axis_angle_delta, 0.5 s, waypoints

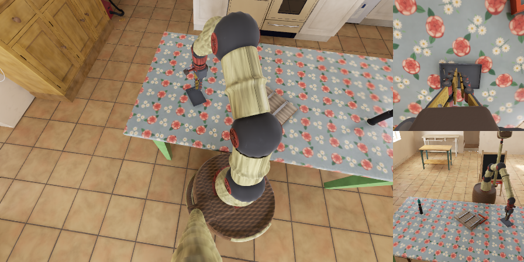R 655 -52 833, 1 -1 -100, -99 -16 -1, 6. Base. Camera 35 172 1623, 38 -13 -92, -31 -95 0

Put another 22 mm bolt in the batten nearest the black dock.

position: -6.3 -6.3 2.0; rotation: 0.00 0.01 1.00 28.6; gripper: 0.0
base: 0.0 0.0 0.0
